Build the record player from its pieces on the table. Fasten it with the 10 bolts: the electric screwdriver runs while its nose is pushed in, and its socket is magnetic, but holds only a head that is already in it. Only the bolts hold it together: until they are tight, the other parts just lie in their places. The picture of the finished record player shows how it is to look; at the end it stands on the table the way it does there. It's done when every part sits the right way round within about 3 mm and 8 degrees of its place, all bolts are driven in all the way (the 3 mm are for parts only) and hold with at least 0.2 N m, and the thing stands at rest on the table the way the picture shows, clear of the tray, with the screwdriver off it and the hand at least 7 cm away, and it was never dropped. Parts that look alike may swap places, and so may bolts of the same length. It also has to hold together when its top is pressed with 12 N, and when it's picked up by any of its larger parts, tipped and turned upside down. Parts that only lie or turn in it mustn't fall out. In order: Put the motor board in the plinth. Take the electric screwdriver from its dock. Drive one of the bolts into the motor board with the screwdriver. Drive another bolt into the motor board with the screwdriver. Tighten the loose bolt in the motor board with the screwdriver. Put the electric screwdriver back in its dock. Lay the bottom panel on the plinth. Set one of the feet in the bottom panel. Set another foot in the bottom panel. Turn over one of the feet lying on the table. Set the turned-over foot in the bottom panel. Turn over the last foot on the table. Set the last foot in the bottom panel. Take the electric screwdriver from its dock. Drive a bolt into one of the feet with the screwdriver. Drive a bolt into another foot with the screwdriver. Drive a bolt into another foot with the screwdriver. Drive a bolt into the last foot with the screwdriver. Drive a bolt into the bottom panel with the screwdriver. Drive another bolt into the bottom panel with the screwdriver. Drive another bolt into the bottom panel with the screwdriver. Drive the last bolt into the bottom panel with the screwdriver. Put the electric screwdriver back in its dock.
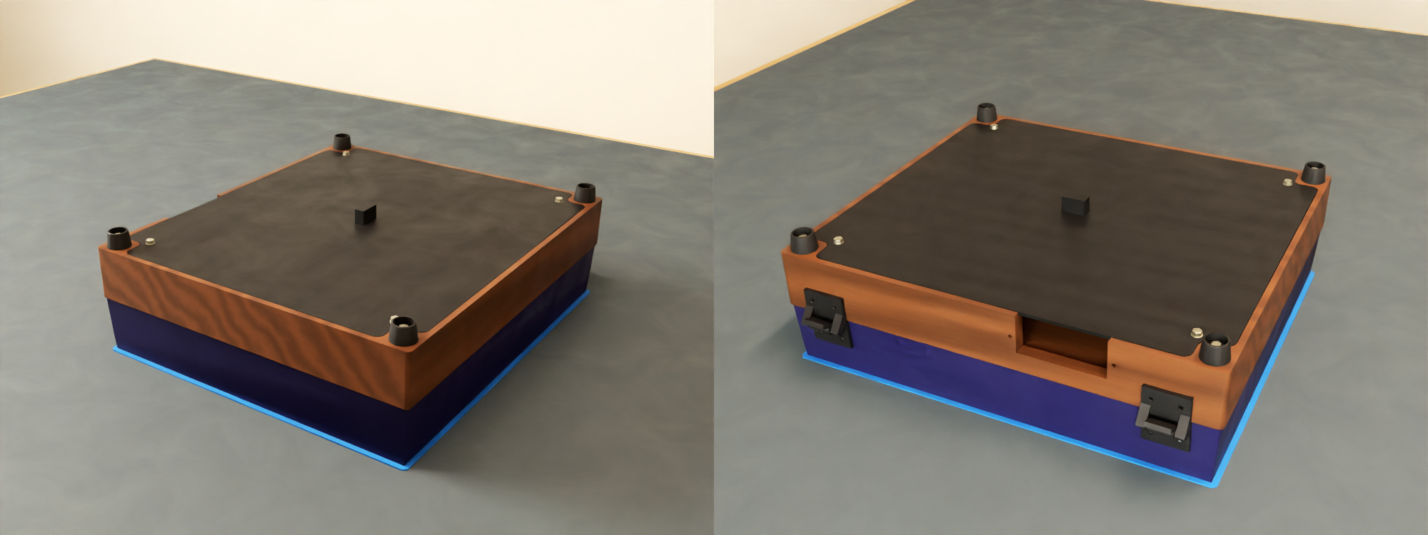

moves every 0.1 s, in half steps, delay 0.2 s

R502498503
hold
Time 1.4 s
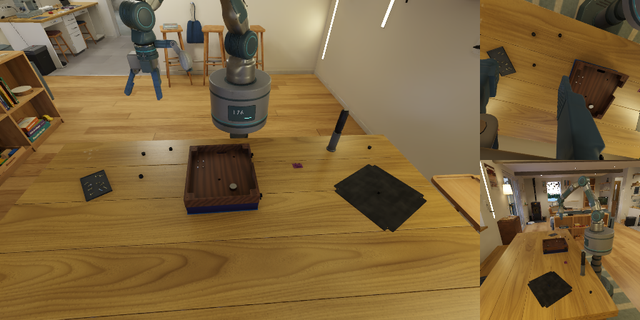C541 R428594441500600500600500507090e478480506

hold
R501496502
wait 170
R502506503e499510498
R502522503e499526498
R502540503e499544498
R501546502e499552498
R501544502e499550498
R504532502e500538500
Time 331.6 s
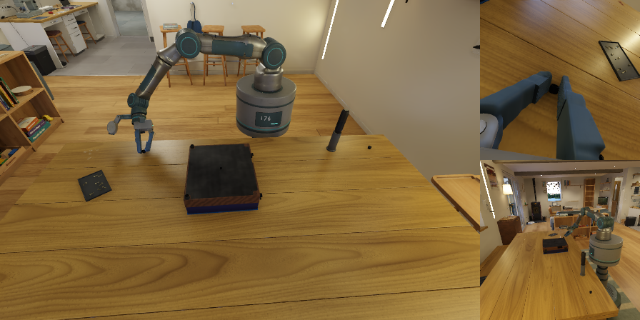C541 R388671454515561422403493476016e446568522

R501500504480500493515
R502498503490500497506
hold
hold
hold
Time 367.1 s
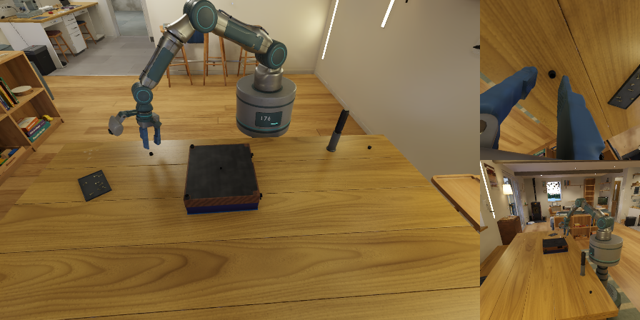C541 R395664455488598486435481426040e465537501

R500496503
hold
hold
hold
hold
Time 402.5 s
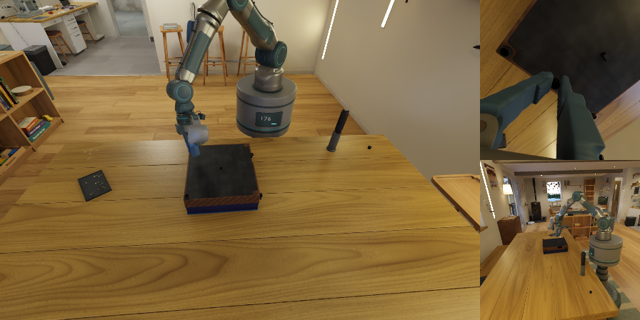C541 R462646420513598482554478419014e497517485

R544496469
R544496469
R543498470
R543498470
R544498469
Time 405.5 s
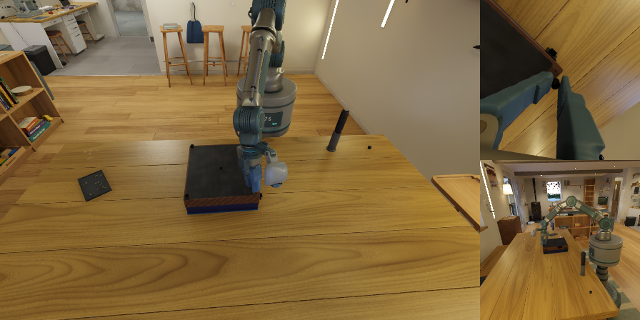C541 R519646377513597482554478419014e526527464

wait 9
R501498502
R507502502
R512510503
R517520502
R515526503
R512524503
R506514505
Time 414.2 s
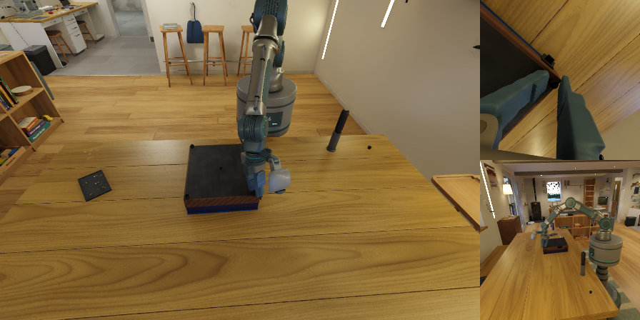C541 R522653377513597482554478419021e528529462

R534460504501486502500
R551460504502478503500
R566468505501470504500
R579480508500464503500
R584488508500462503500
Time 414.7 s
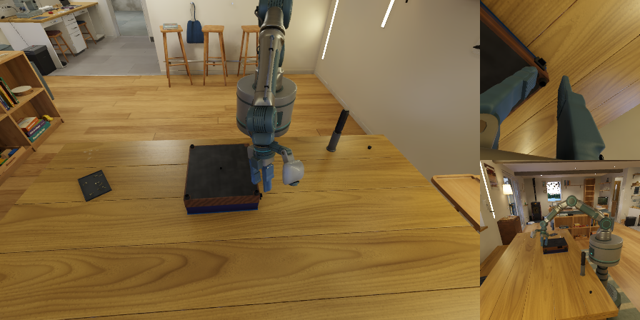C541 R532644377513598484566479428040e533525464

R586496510501462504500
R586498510501462504500
R582498515500460503500
R579496518501460502500
R579496520501462502500
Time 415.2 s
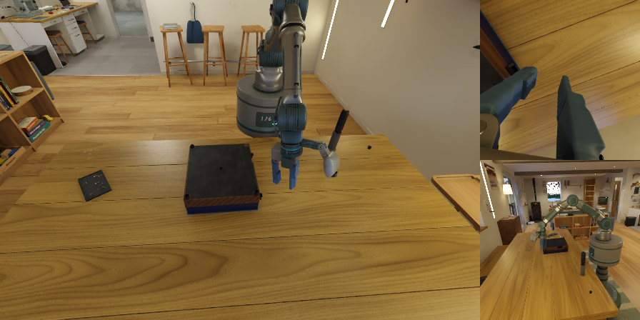C541 R553643379514598489588482455040e544524464

R580500522500462503500
R581502524500462503500
R579502525501462502500
R578504526501462502500
R577506529501462502500
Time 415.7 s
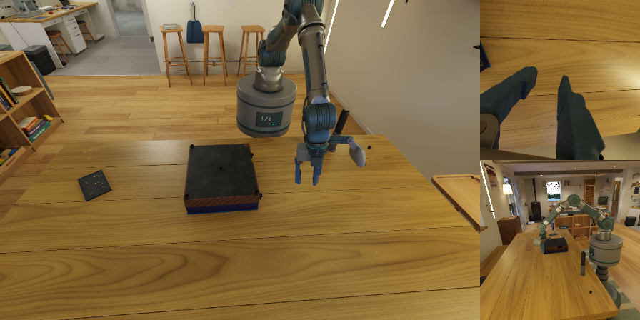C541 R572644384514599494598485484040e553523465

R577506532500462503500
R577506534500460503500
R574506537501460502500
R569506538501462502500
R566506537501462502500
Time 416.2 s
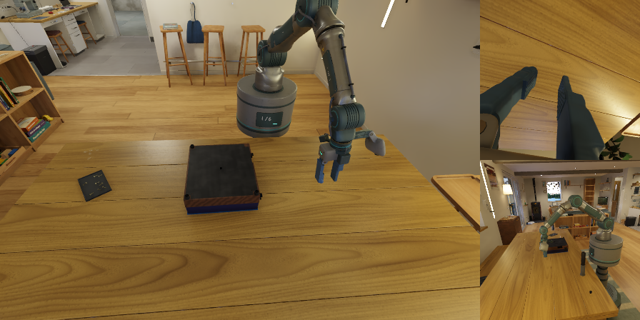C541 R594646392513599500597488522040e566525466

R566504537500462500500
R563506540500462500500
R561506544501462502500
R561508544501460502500
R561506544503460500500
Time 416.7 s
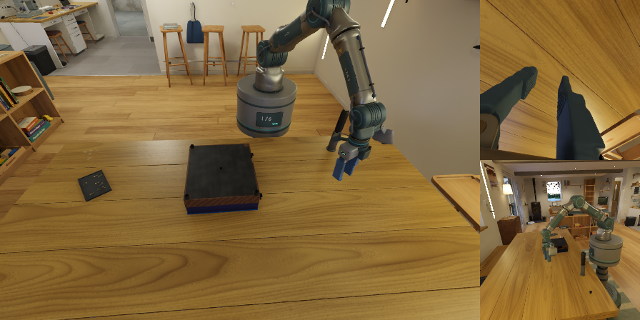C541 R611648402510599504584489554040e576525469

R560506545503462500500
R558506546500462500500
R558508549500462500500
R559508553503462500500
R557508555503462500500
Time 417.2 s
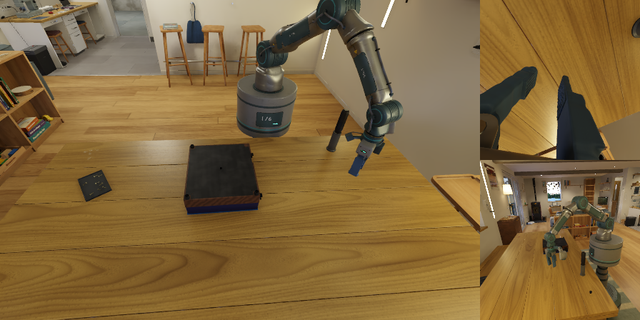C541 R627651413507599508560490579040e586527473

R554508554502462499500
R551508557502462499500
R550508555503462500500
R550508555501462502500
R547508555501460502500
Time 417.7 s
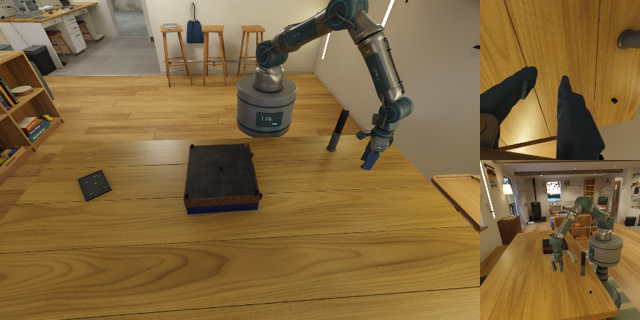C541 R641654427503599511530488595040e596528478

R545508559503460500500
R542506558503462500500
R542506561502462499500
R540508562502462499500
R539510564503462500500
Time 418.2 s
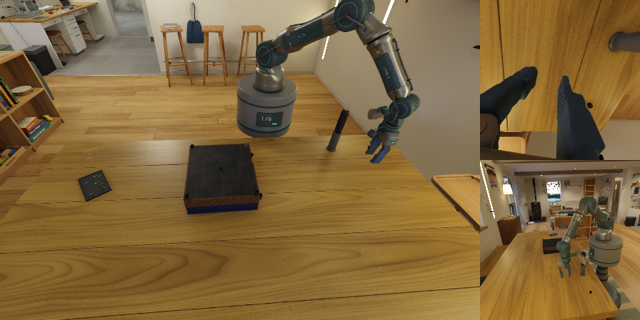C541 R653657441498599513495487599040e605529485

R536510563504462502500
R536508563504462499500
R532506558504464499500
R518502537502478499500
hold
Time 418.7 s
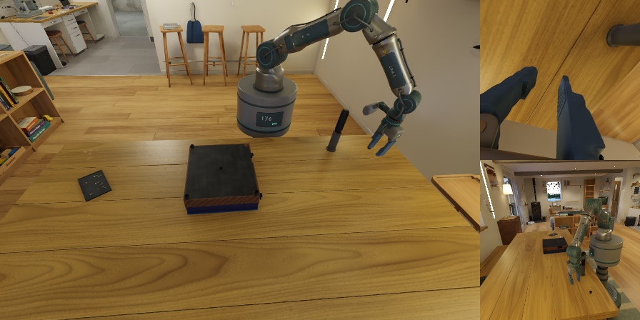C541 R663660457493599514463484591040e613531492

hold
hold
hold
R504500515501494502500
R514504537501480502500
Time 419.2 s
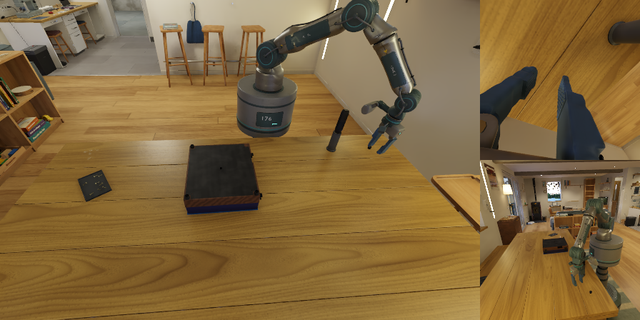C541 R664660458492599514459484590040e613531493

R524508557503466500500
R527508565503462500500
R525508562503462500500
R521510560503466500500
R516508551503472500500
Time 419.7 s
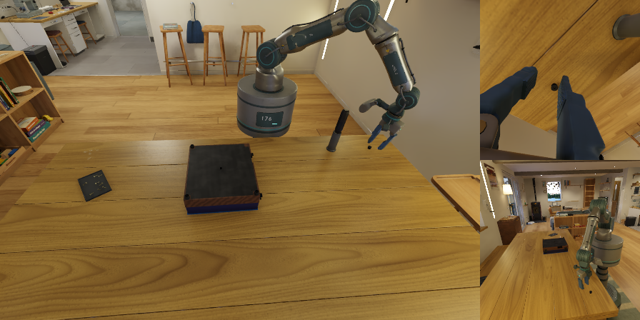C541 R670662471488598513437482576040e619533500

R511504537503480500500
R504500522503488500500
hold
hold
hold
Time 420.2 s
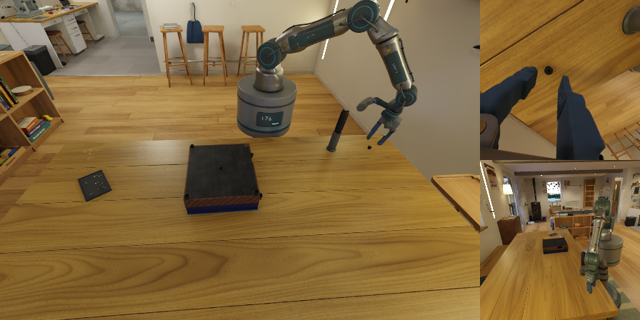C541 R672664479485598513426480564040e622534504

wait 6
R498500501500500500482
R496506495
R493516488
R493528480499500498500
R493536480
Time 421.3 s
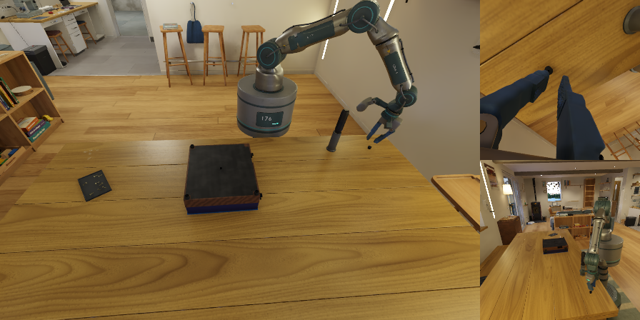C541 R672665479485598513426480564022e622534503

R493534488
R496528495
R498520501
R498512501
hold
